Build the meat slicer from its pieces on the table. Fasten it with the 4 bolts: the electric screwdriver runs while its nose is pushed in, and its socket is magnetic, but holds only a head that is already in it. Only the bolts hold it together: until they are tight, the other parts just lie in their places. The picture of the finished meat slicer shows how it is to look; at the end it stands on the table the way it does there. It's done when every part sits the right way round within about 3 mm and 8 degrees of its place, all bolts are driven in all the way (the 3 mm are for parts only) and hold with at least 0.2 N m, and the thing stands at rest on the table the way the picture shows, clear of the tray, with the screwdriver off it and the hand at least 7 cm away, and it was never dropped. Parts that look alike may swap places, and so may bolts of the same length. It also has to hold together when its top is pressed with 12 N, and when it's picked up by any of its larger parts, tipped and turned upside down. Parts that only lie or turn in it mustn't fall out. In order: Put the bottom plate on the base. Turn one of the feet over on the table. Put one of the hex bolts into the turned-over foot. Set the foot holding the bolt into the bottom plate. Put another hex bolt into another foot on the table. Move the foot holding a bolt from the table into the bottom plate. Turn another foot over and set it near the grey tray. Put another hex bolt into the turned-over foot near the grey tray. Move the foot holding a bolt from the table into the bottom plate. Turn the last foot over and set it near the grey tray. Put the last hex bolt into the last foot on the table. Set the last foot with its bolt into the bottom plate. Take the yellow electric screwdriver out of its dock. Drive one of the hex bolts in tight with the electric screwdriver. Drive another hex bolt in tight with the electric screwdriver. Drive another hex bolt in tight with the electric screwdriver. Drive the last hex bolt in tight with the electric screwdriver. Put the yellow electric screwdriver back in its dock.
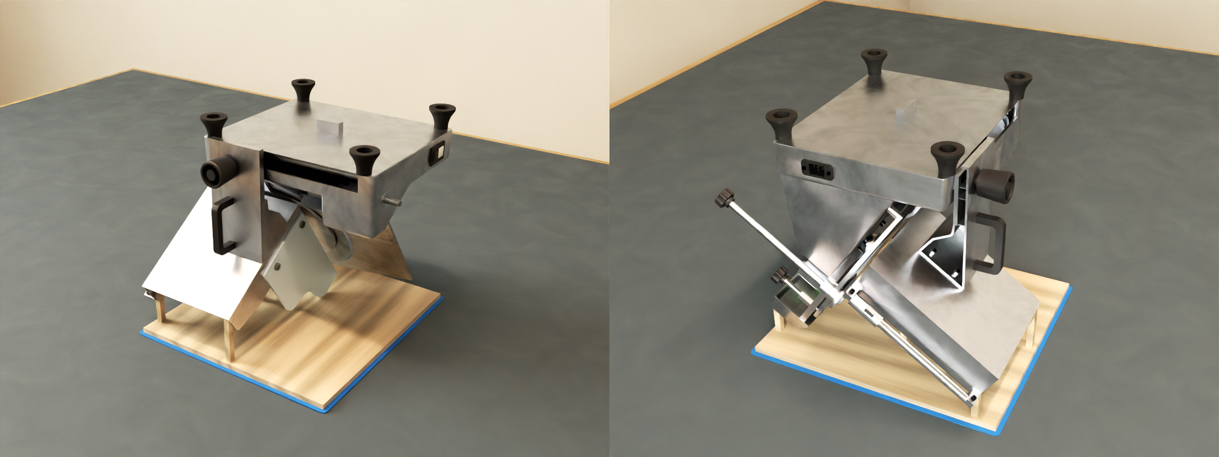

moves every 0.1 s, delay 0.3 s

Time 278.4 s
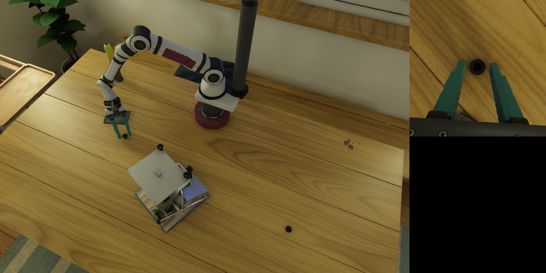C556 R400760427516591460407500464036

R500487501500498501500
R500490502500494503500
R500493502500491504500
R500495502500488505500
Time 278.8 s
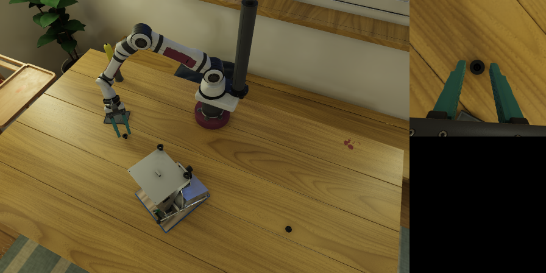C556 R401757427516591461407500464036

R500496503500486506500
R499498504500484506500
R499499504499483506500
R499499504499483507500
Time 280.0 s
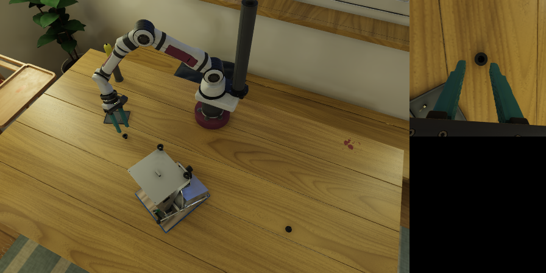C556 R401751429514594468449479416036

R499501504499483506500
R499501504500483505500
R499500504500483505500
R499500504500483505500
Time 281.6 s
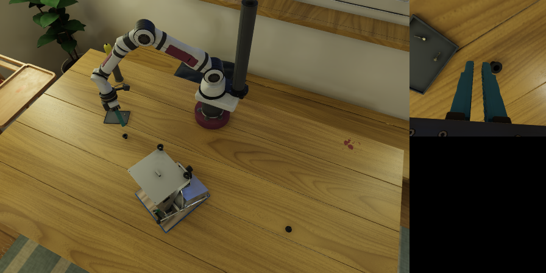C556 R403751435511597478552475418012

R498500504501483504500
R498500504501483503500
R498500504500483503500
R498501504500482503500
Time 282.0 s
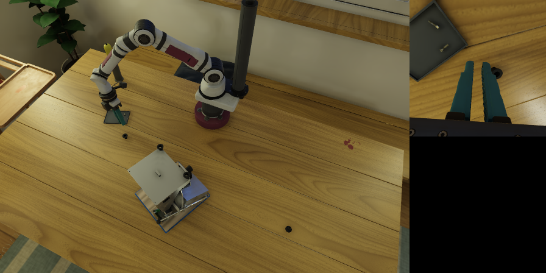C556 R403752437511597480574479436012

R498501504501482503500
R498500503501483503500
R498500504500483503500
R498500504500482503500
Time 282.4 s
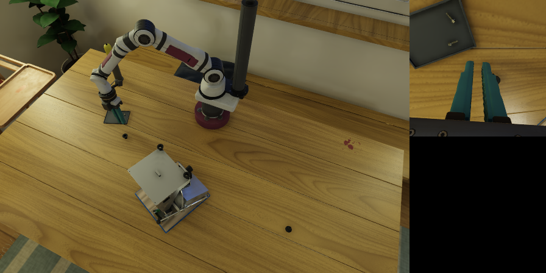C556 R403752440511598484591484461012

R497500504501482502500
R497501504501482502500
R497501504500482502500
R497500504500483502500
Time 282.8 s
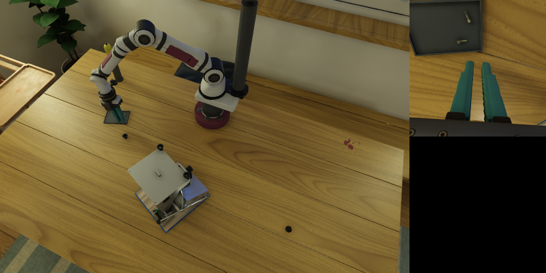C556 R403753442510599486598487483012

R497500504501483503500
R498501503501482503500
R498501503501482502500
R497500504501482501500
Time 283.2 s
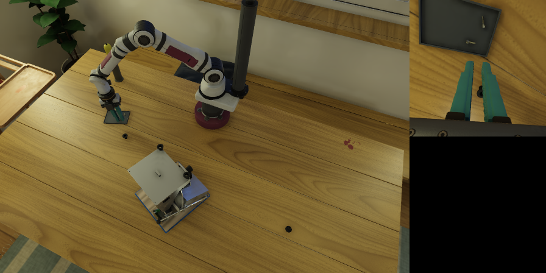C556 R402753445511599489599491511012

R497500504501482501500
R497501503501482501500
R497501503501482501500
R497501504501483502500
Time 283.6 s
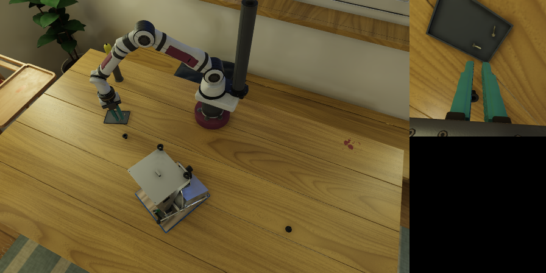C556 R401753448510599494591494541012

R497501504501483502500
R497501503502482501500
R497501503502482501500
R497501503501482500500
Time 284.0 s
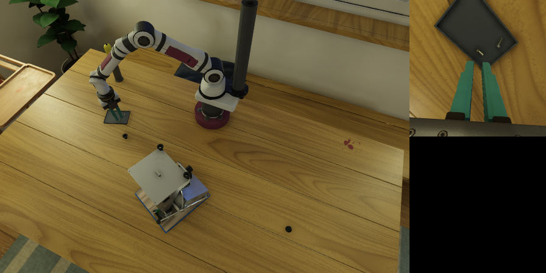C556 R399754451509600497577495564012

R497502503501482500500
R496502503502482501500
R497502503502483501500
R498503503501485500500
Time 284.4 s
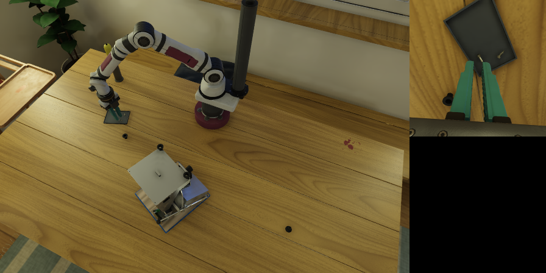C556 R397754453508600502556494582012

R498504502501487500500
R498504502501489500500
R498505502501492500500
R499505501501495500500
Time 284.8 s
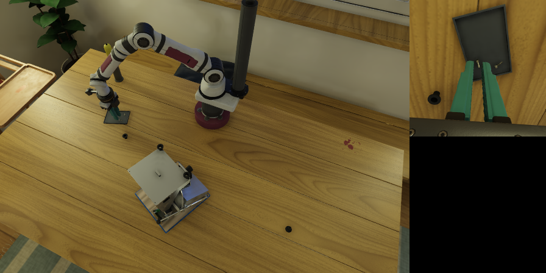C556 R395755455506600506533493594012

R499504500500497500500
hold
hold
hold
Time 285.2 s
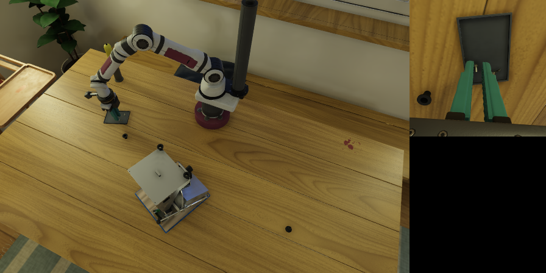C556 R394757456506600508522491597012

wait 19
R500501500500498501500
R500502500501497503500
R500502499501497503500
R500501499500497503500
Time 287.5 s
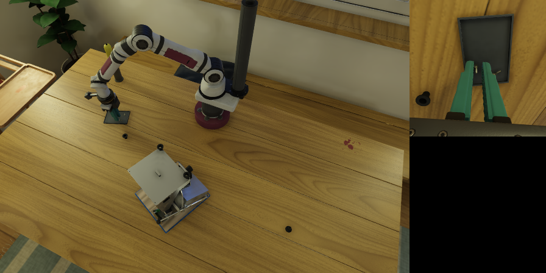C556 R394758456505600507520492598012

R499501500500498502500
hold
R500500500
hold
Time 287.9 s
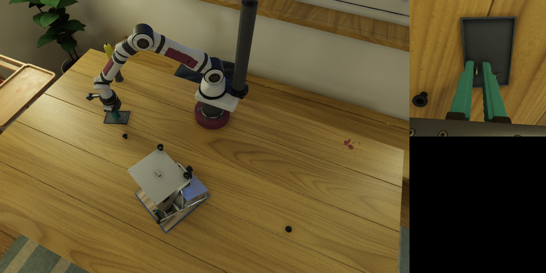C556 R394759456501600508516492598012

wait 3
R500501500
R500503500
R500505500
R500505500
R500504500
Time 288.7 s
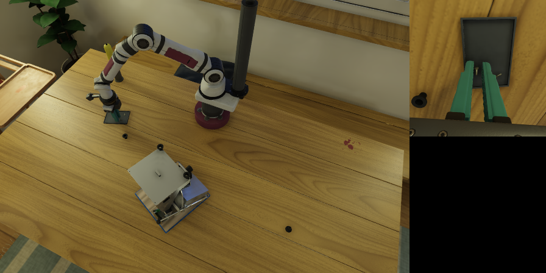C556 R393759456500600508515492598012

R500504500
R500503500
R500502500
hold
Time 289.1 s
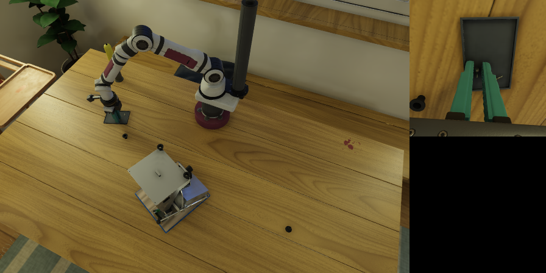C556 R393761456500600509515492598012

R500500500
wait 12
R500500500500500500488
hold
hold
hold
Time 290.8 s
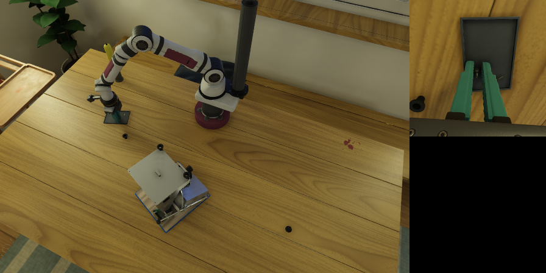C556 R393762456500600508515492598012

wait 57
R500498500
R500494501
R502490501500502499500
R505489500499505498500
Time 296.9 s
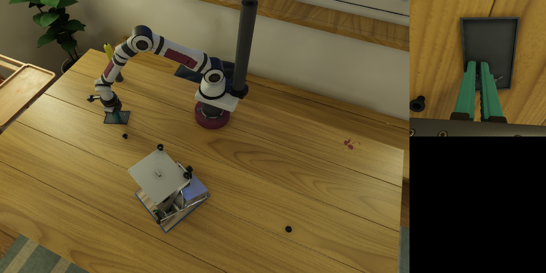C556 R393762456500600508515492598006

R509491499498509497500
R513494498498513496500
R515496498497515496500
R516498497496516495500
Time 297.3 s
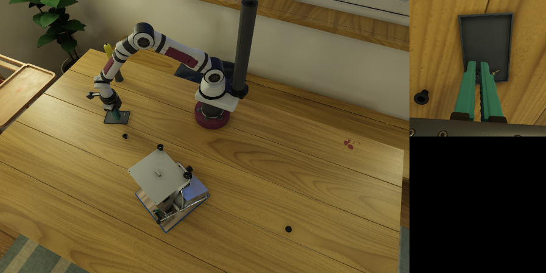C556 R395757456502600507520492598006

R516498496497517494500
R516498496497518494500
R516498496497517494500
R516498495497517494500
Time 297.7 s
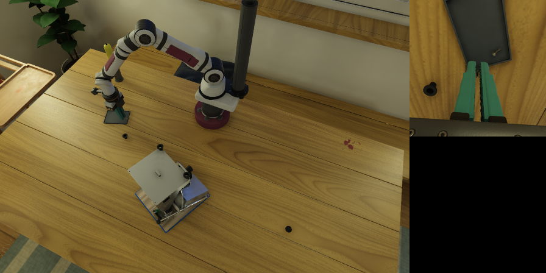C556 R402756454510600501542495591006

R516499495497517494500
R516499495497517494500
R515498494498517493500
R514497493498517493500
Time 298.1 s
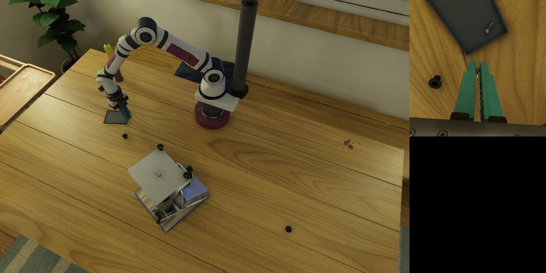C556 R409755452517598495562494578006

R514497493497517493500
R514497492497517493500
R513497492498517493500
R512497492498517492500
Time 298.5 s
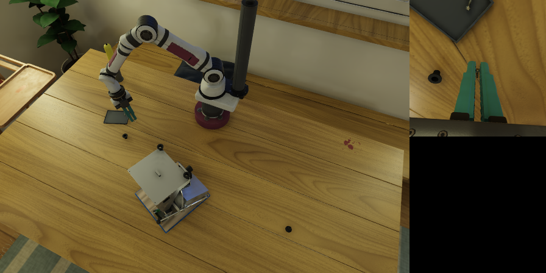C556 R416754448524596486579489560006

R512497492498517492500
R512496491498517492500
R511495491498516492500
R511495491498516491500
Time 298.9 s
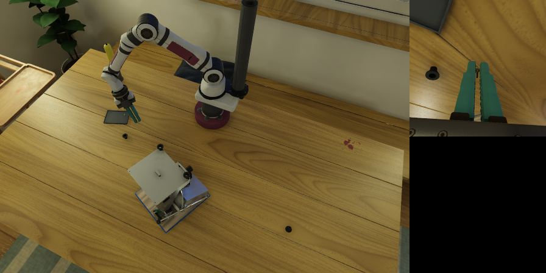C556 R423752443529592475592480535006

R510495491498516491500
R510495490498516491500
R509495490499516491500
R509495490499516491500
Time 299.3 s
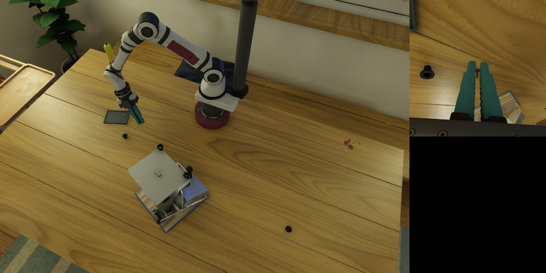C556 R427749439533588466595471514006

R508495490498516491500
R507495490498516490500
R506495490498515490500
R505494490498515490500
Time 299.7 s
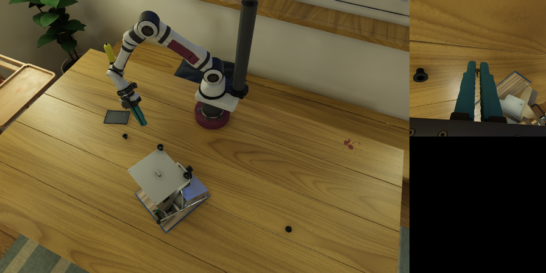C556 R431746433534582455589457489006

R505494490498515490500
R504495490498515490500
R504495490498515489500
R503494490498515489500
